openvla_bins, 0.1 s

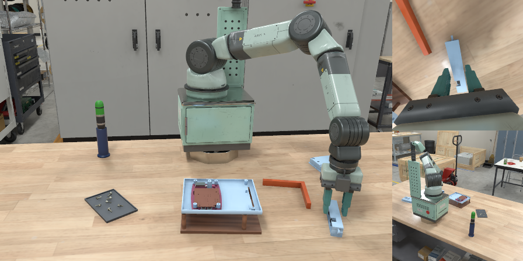R 375 212 963, -1 94 35, 97 9 -21, 37. Camera 573, 1 -94 -35

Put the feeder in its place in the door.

128 130 128 128 128 128 100
